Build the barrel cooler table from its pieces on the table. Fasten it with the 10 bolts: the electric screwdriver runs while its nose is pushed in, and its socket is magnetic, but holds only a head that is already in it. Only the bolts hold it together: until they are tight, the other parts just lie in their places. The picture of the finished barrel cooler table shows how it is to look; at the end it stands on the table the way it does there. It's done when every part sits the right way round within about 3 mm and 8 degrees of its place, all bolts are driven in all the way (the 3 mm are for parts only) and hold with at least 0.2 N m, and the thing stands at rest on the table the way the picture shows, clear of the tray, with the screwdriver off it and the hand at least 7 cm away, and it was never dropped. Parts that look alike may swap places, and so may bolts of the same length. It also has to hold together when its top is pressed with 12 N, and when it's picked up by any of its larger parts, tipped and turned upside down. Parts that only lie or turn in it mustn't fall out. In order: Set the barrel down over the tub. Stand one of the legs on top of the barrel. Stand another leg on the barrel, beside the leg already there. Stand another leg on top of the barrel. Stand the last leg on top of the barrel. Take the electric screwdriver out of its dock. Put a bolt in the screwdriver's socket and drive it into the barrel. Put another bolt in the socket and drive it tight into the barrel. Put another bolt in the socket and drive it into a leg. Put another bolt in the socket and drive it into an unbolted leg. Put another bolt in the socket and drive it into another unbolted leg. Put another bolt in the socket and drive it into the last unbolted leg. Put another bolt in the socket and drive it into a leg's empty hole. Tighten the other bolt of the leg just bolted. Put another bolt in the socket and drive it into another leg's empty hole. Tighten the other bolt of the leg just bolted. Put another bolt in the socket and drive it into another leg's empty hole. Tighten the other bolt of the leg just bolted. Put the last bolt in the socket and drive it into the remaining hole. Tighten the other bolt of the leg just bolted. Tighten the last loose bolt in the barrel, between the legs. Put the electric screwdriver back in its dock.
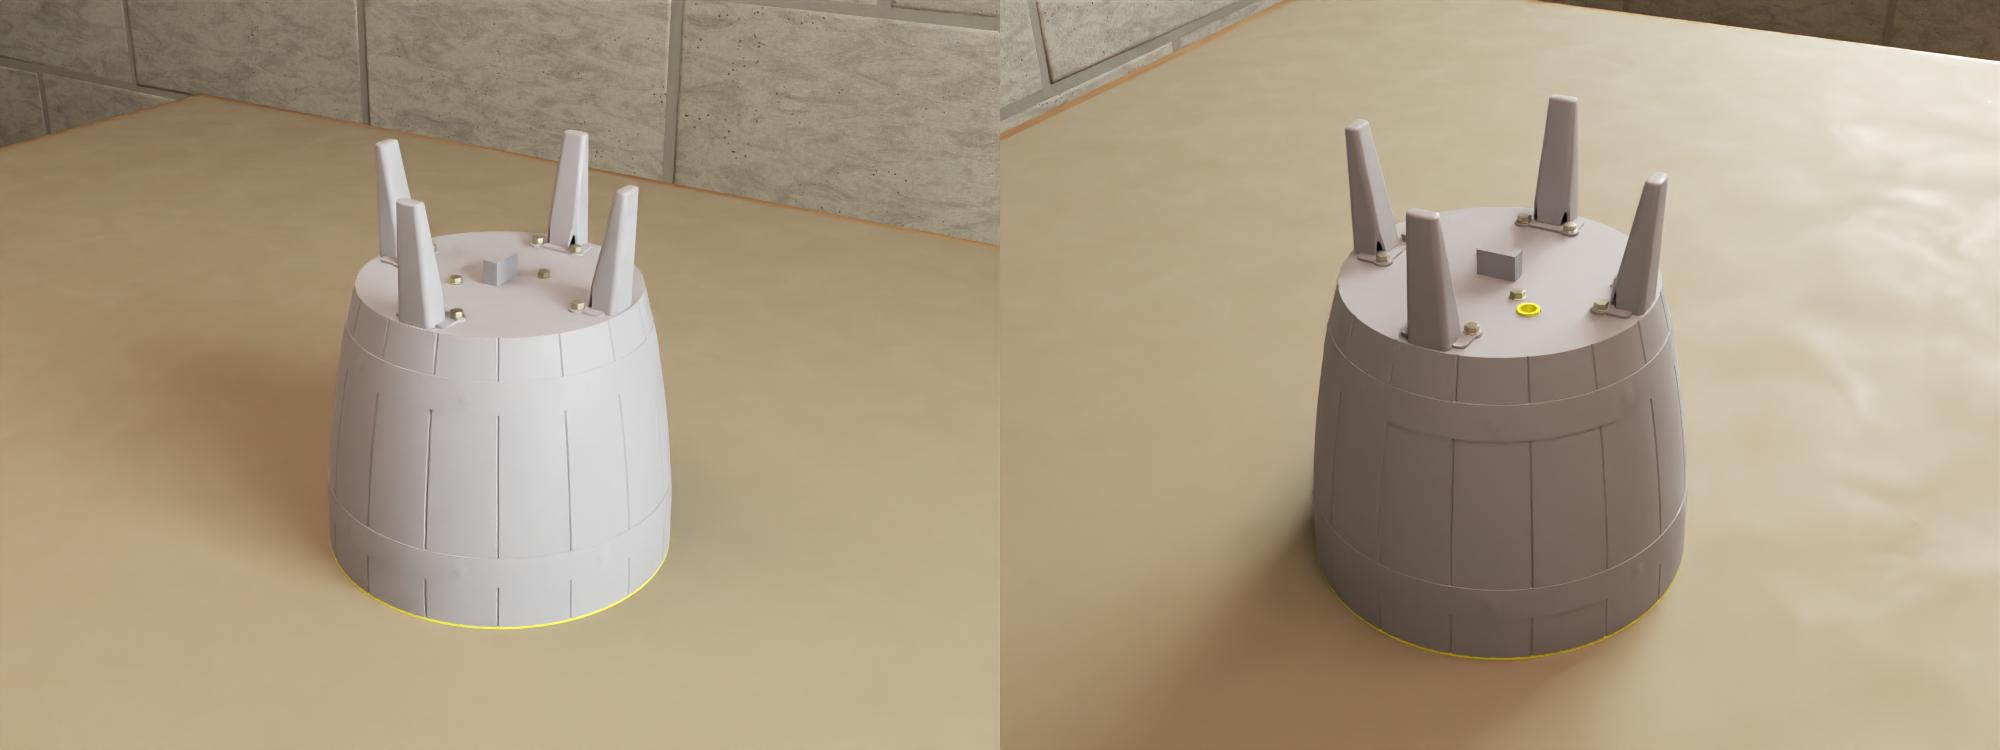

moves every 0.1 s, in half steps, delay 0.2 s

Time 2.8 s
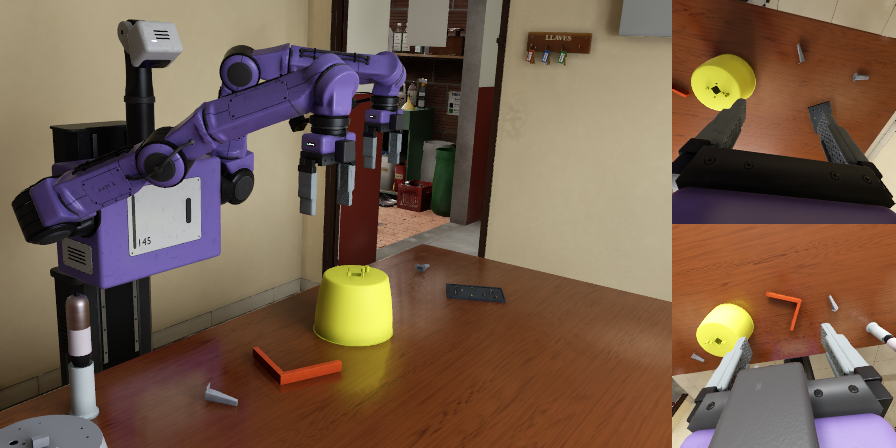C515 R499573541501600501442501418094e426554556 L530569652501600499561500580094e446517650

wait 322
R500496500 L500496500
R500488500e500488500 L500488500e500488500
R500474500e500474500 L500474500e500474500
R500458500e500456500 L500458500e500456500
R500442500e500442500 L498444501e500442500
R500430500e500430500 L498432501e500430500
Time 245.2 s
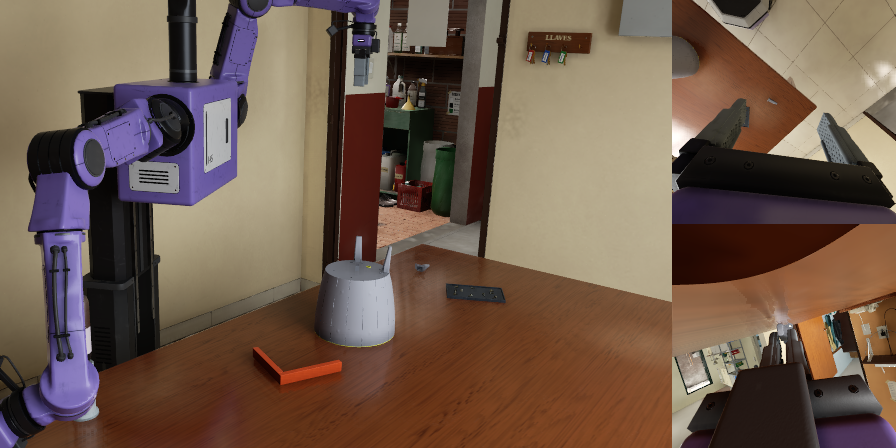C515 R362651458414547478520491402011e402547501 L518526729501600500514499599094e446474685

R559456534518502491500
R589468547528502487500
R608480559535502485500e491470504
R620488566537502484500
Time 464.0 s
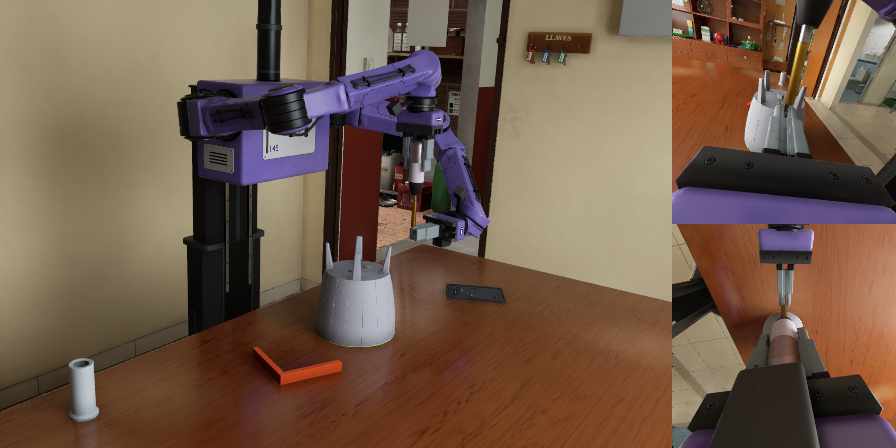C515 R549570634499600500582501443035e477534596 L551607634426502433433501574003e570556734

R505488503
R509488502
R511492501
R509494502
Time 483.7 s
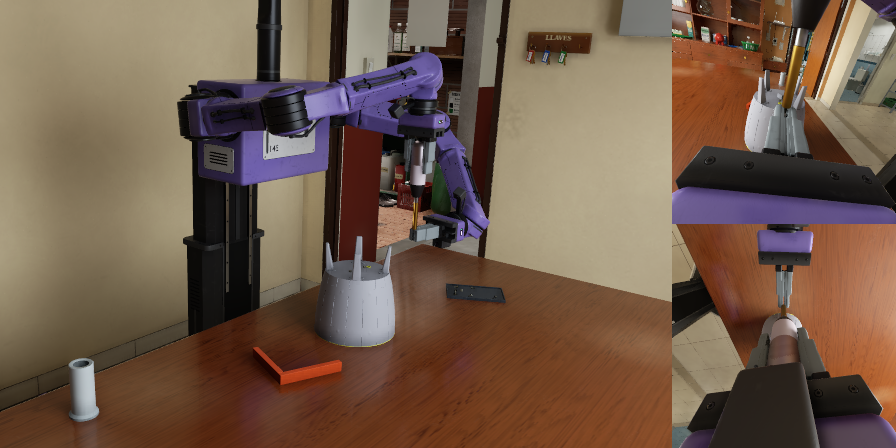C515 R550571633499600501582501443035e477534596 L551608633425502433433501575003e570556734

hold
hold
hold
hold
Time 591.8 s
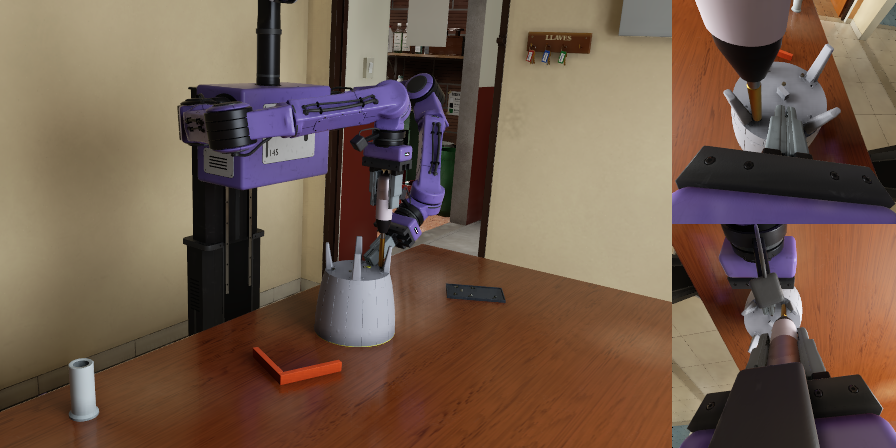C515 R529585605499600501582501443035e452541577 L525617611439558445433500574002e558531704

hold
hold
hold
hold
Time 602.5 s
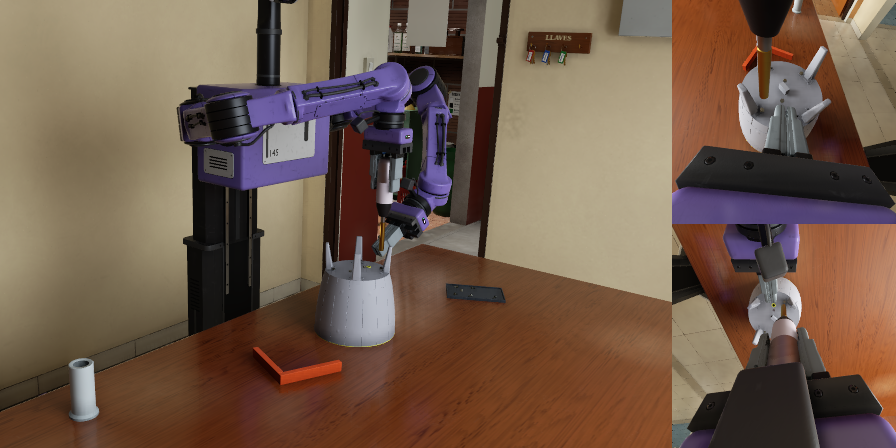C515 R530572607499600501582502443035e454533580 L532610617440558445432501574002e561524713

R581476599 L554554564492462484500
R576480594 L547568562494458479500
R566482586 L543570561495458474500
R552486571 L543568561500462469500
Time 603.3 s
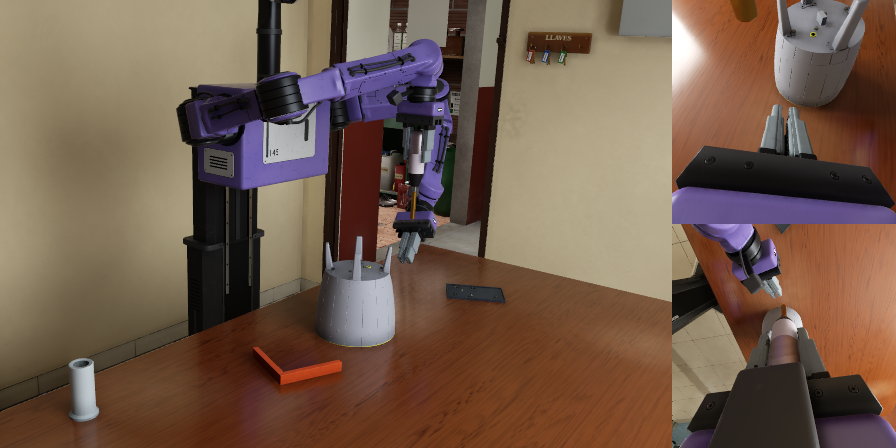C515 R549564632498600500582502443035e476527599 L549625638480565427413522543008e571539743

R499502502 L545542552522482457500
R498504501 L544534551524486459500
R499504502 L543528547529490459500
R499504502 L545524544531494461500
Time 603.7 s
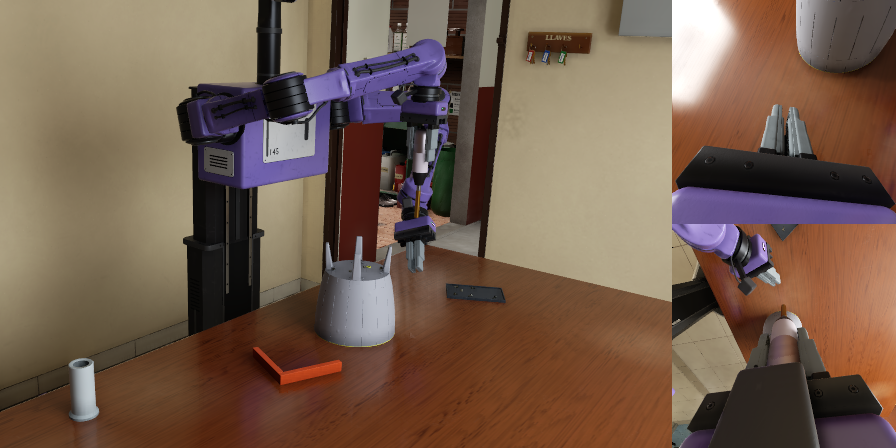C515 R551565634499600501582501443035e477529599 L556633647505574433415538536008e571540746

R499504502 L544520542534498462500
L544518540536500464500
L543514538538502465500
L544512536541506469500
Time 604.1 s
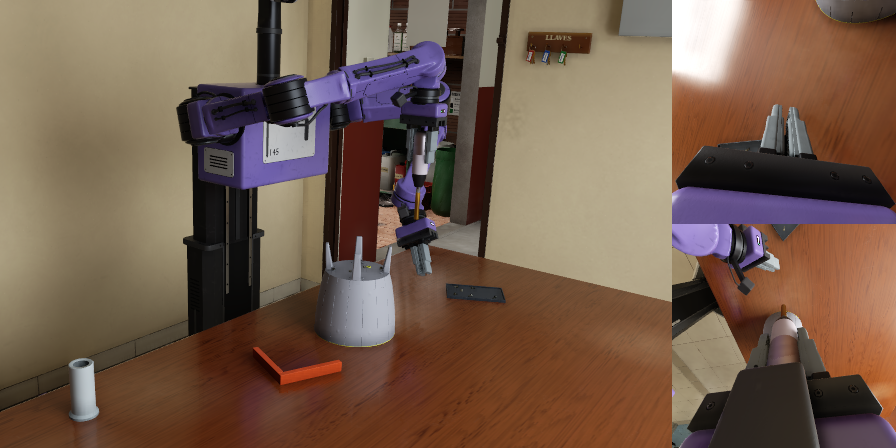C515 R551565634499600501582501443035e477529599 L562636653521580444422548540008e570536741

L544508536542508472500
L546506534545510476500
L545502530546510478500
L544500526547512482500
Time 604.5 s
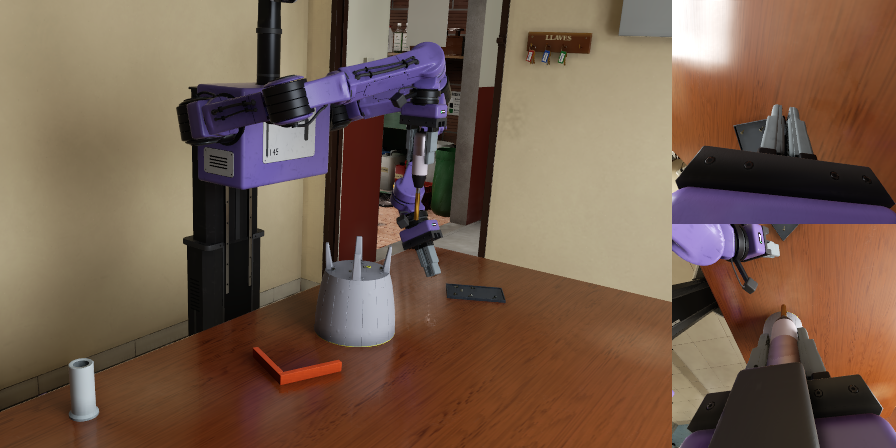C515 R551566634499600501582501443035e477529599 L569638659534585461432552552008e567527729

L541498522546512486500e455462423
L540496520547514492500
L542496518547514498500
L540494512549516504500
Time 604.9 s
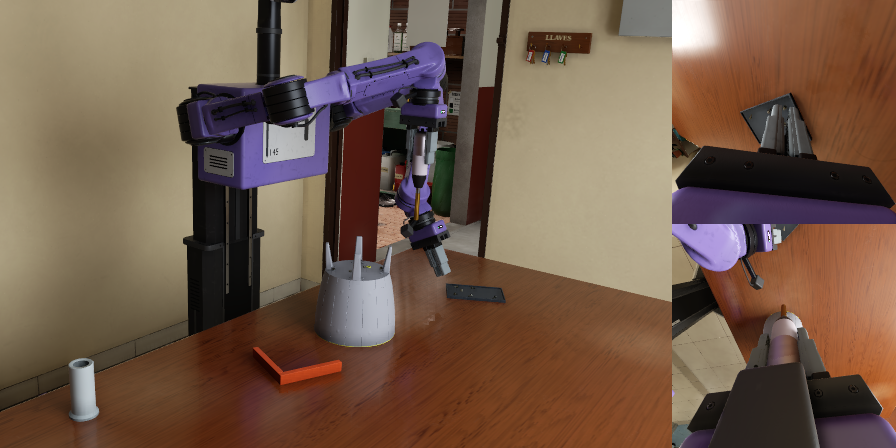C515 R551566634499600501582501443035e477529599 L576639663542588480442543569008e561520716

L539494508546516509500
L534494504545516513500
L530500503541516514500
L521520501535514514500
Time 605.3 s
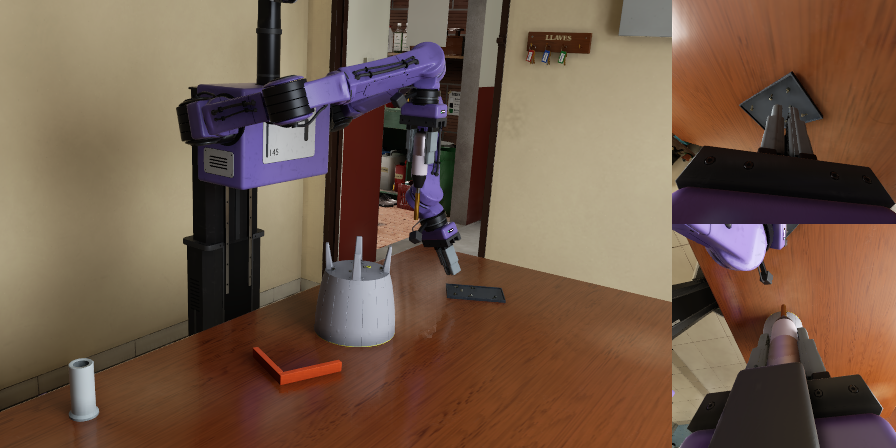C515 R550566634499600501582501443035e477529599 L583638665541591500448524582008e555517708

L515544500525510510500
L508554500
L506552498507502502500
L502536499
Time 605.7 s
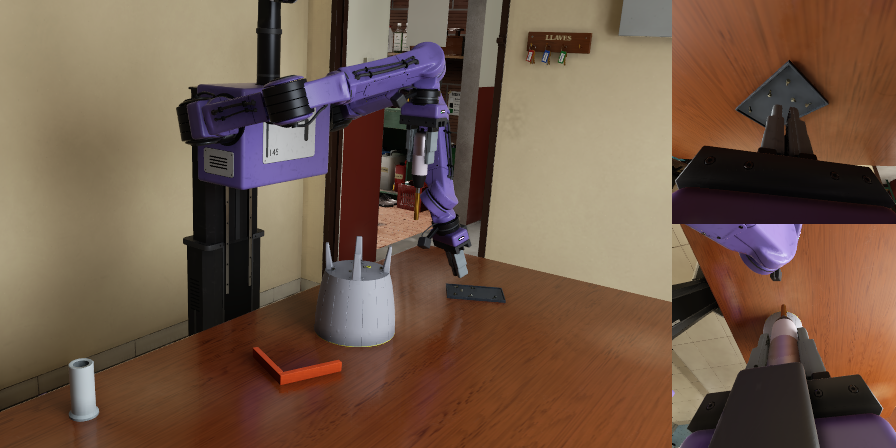C515 R551566634499600501582501443035e477529599 L587642665535592517454501589008e556525703

L500522500
L500510500
L499506502
L498506501
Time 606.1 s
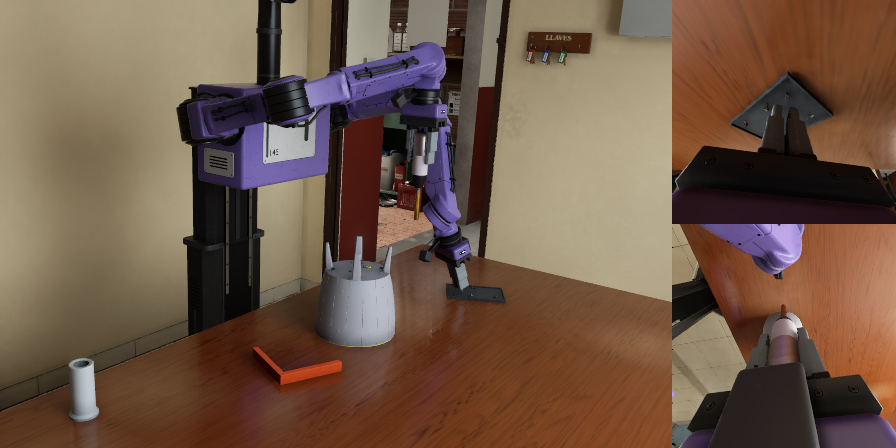C515 R551566634499600501582501443035e477529599 L588648665534592518454499589008e556529702

L498506501
hold
hold
hold
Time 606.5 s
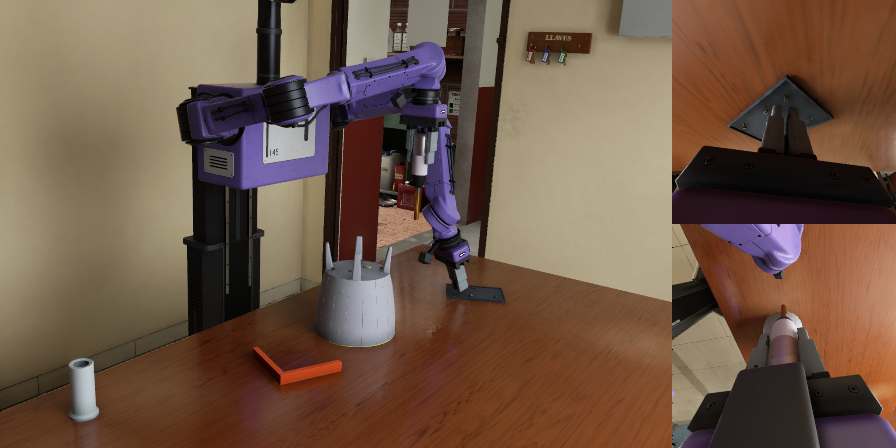C515 R551566634499600501582501443035e477529599 L587649665534592518454499589008e557530701

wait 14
L500502500
L499504498
hold
L499504498
L500504500
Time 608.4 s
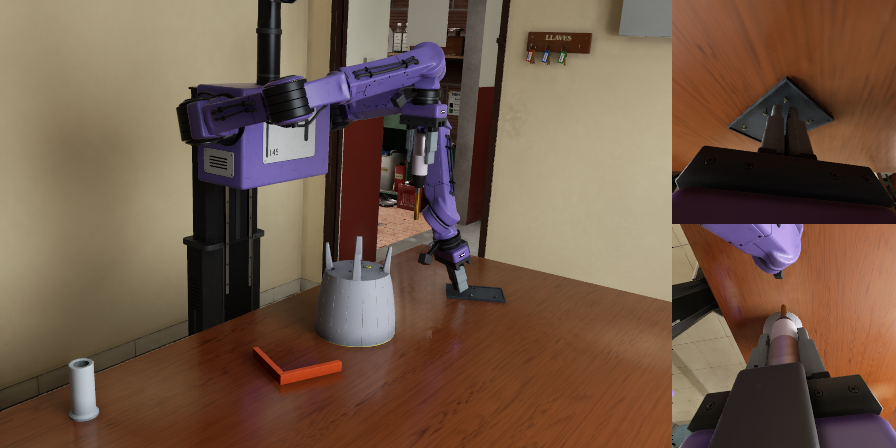C515 R551566634499600501582501443035e477529599 L587649665534592518454500589008e557531701

L500506500
L500506500
L500506500
hold
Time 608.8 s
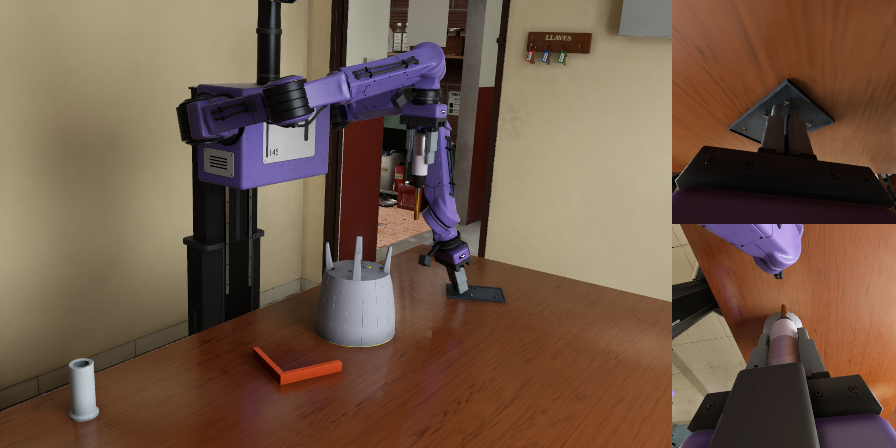C515 R551566634499600501582501443035e477529599 L587650664534592518454500589008e557531701

L498504501
hold
L498504501
hold
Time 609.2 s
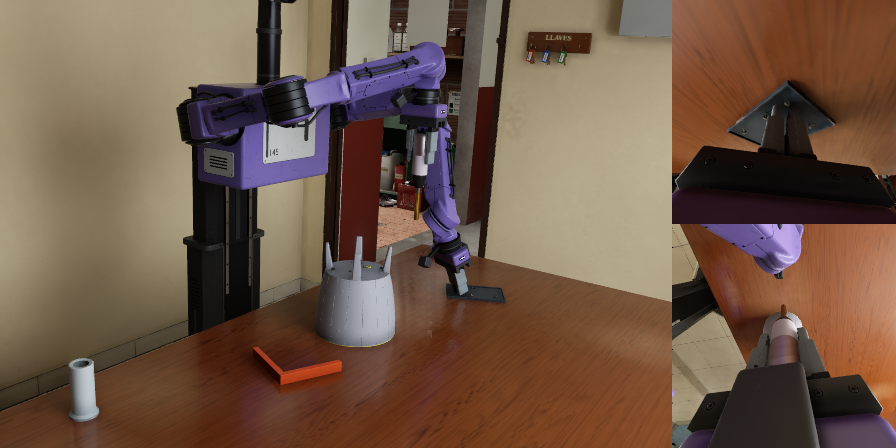C515 R551566634499600501582501443035e477529599 L587651664534592518454500589008e557532701

hold
L500502500
hold
hold
hold
hold
L500500500
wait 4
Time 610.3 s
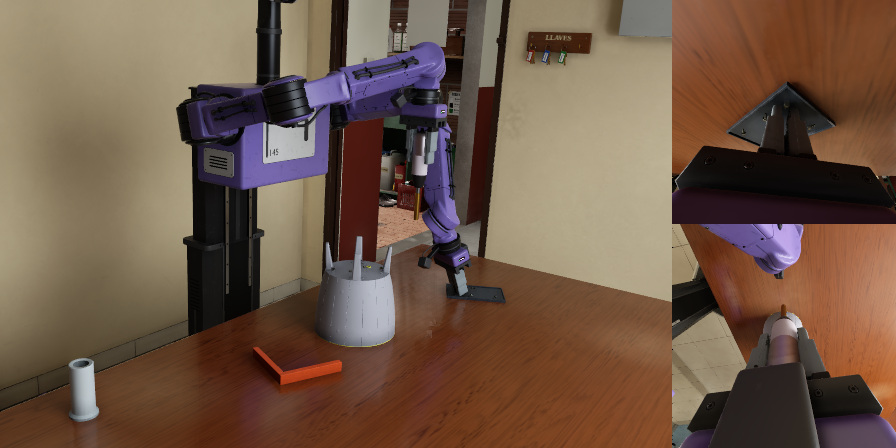C515 R550566634499600501582501443035e477529599 L587651664534592518454499589008e557532701

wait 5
L500500500500500500497
hold
hold
hold
hold
L498500501500500500496
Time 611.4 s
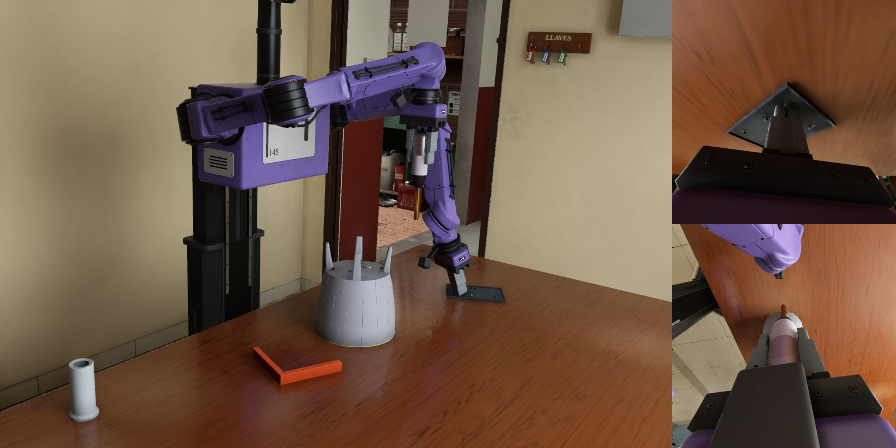C515 R550566634499600501582501443035e477529599 L587651664534592518454499589002e557532701

hold
hold
L500500500500500500509
hold
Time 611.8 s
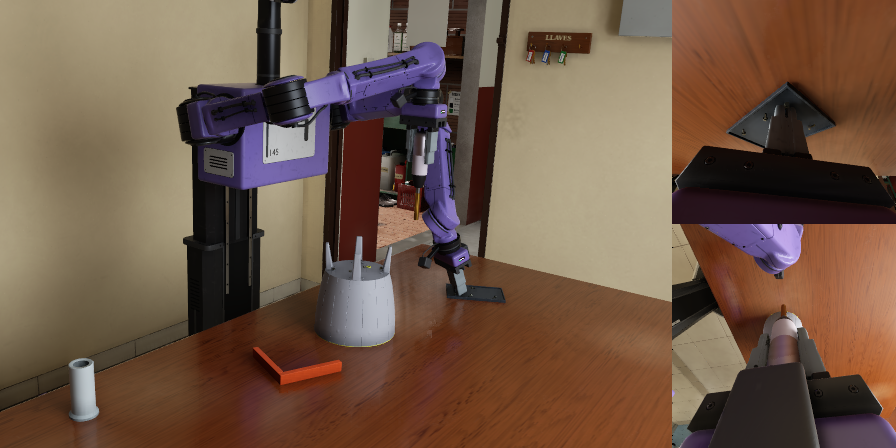C515 R551566634499600501582501443035e477529599 L587651664534592518454499589002e557532701

hold
L501500502500500500509
hold
hold
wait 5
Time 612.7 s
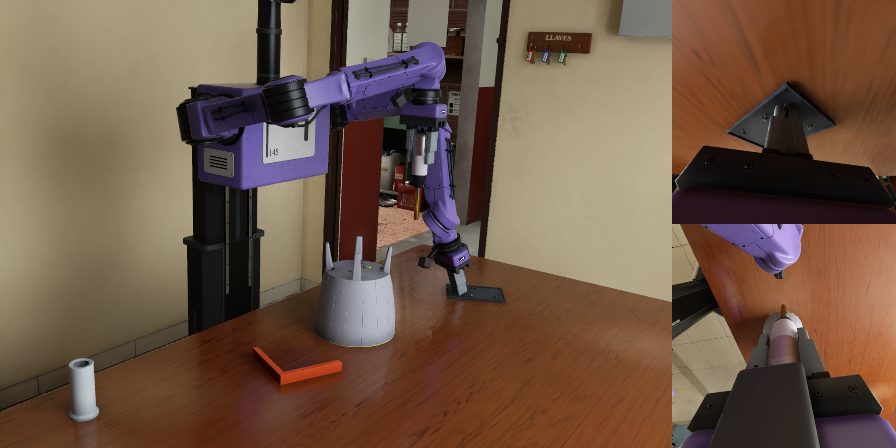C515 R550566634499600501582501443035e477529599 L587651665534592518454499589002e557532701

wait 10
L500486500
L499462498498500501500
L496448493490498501500
L493446487476496502500
L487458481463496501500
L486466477455494501500
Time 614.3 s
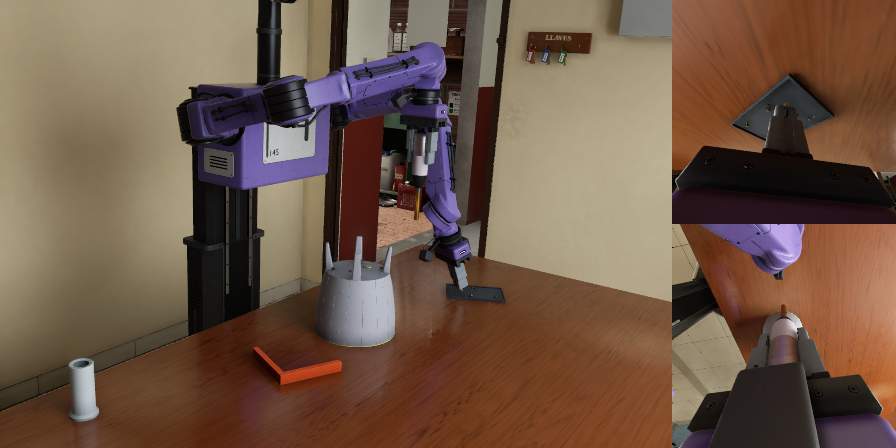C515 R551566634499600501582501443035e477529599 L587646664534593516454502589002e557529702

L481474474452494504500
L479476474450494507500
L475476474451496509500
L475474476449496511500
